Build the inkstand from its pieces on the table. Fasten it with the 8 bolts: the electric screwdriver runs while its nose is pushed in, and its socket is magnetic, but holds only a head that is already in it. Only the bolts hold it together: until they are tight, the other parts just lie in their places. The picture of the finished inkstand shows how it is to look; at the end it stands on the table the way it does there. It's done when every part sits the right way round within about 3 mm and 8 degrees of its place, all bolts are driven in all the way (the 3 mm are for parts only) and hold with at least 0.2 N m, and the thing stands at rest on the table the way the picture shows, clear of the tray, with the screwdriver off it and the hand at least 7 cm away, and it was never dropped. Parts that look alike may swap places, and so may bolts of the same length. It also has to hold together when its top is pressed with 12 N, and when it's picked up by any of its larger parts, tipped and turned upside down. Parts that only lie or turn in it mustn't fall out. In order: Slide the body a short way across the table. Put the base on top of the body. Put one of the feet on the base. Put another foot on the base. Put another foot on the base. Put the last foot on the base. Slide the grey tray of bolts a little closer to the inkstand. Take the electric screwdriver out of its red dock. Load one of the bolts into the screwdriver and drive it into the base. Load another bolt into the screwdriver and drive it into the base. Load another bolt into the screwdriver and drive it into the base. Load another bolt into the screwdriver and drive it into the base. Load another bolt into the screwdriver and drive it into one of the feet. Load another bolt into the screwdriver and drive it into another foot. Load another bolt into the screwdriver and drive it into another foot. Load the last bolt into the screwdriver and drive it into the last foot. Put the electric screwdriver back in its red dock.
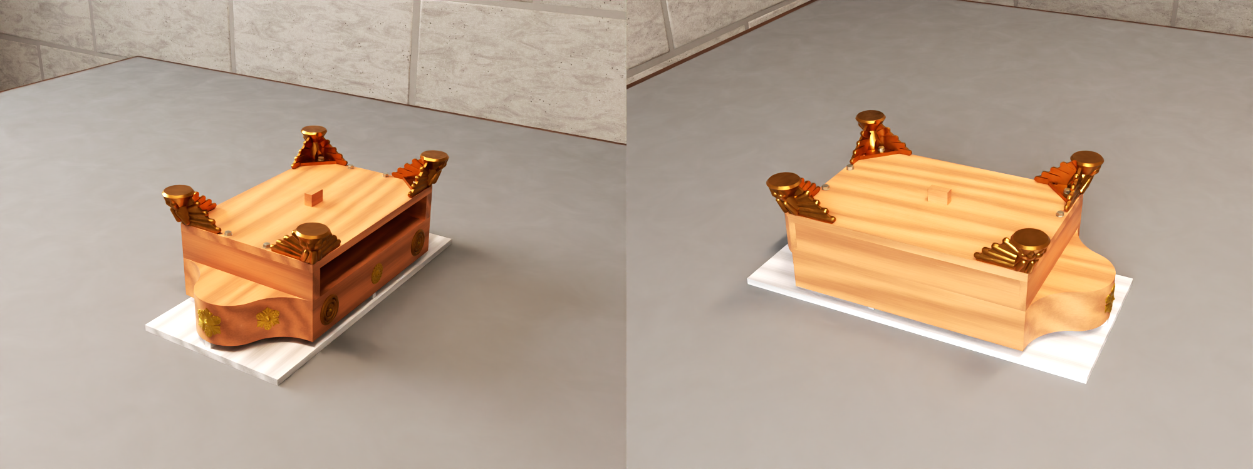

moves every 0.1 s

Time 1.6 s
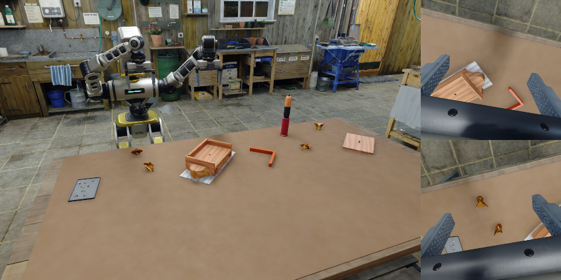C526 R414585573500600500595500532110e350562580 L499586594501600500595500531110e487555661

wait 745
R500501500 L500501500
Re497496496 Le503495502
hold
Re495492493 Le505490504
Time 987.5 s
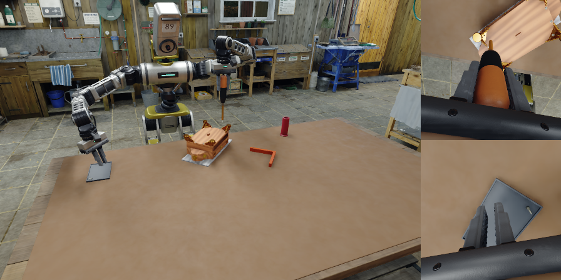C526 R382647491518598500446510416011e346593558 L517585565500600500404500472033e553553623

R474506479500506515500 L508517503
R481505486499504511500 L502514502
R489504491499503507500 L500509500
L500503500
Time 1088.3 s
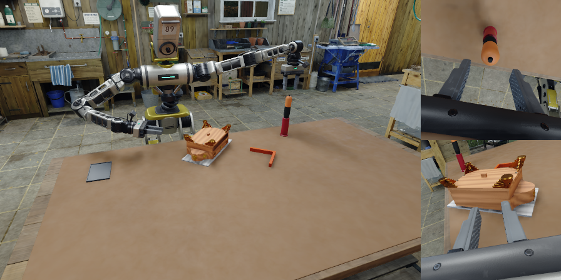C526 R440631546599515502502500400029e327614585 L608593598500600500404500471056e561560648

hold
hold
hold
hold
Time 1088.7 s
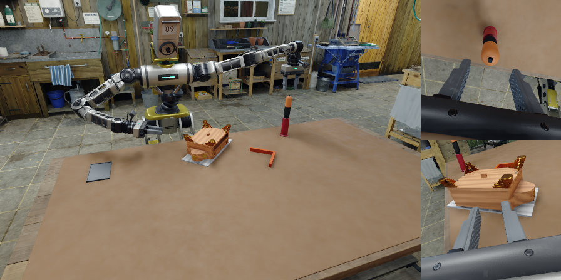C526 R440631546599515502502500400029e327614585 L608593598500600500404500471056e561560648

done
